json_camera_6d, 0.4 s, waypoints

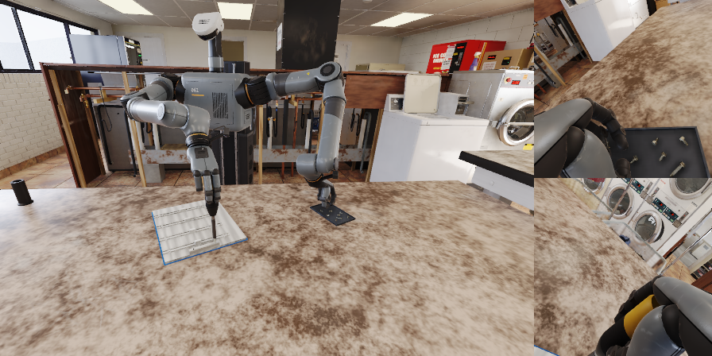R -153 47 682, 1 94 35, 34 33 -88, 26, tips 17 27 123, 26 70 125, 6 70 124, -14 42 56. L 239 113 954, 17 96 21, -50 26 -83, 1, tips 17 -34 107, 25 -59 109, 6 -44 75, -13 -40 67. Base. Camera 1245, 2 -92 -38
{"right": {"position": [-0.153, 0.047, 0.682], "rotation": [0.940, -0.130, 0.315, 0.340, 0.328, -0.881], "gripper": 0.026, "thumb": [0.017, 0.027, 0.123], "index": [0.026, 0.070, 0.125], "middle": [0.006, 0.070, 0.124], "ring": [-0.014, 0.042, 0.056]}, "left": {"position": [0.239, 0.113, 0.954], "rotation": [0.851, -0.034, -0.524, -0.499, 0.262, -0.826], "gripper": 0.001, "thumb": [0.017, -0.034, 0.107], "index": [0.025, -0.059, 0.109], "middle": [0.006, -0.044, 0.075], "ring": [-0.013, -0.040, 0.067]}, "base": [0.000, 0.000, 0.000]}

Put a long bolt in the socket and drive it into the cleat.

{"right": {"position": [-0.153, 0.053, 0.685], "rotation": [0.943, -0.119, 0.310, 0.332, 0.325, -0.885], "gripper": 0.012, "thumb": [0.020, 0.061, 0.109], "index": [0.025, 0.053, 0.120], "middle": [0.006, 0.052, 0.116], "ring": [-0.013, 0.042, 0.056]}, "left": {"position": [0.239, 0.112, 0.954], "rotation": [0.851, -0.035, -0.525, -0.499, 0.262, -0.826], "gripper": 0.002, "thumb": [0.017, -0.034, 0.108], "index": [0.025, -0.060, 0.109], "middle": [0.006, -0.044, 0.075], "ring": [-0.013, -0.040, 0.066]}, "base": [0.000, 0.000, 0.001]}
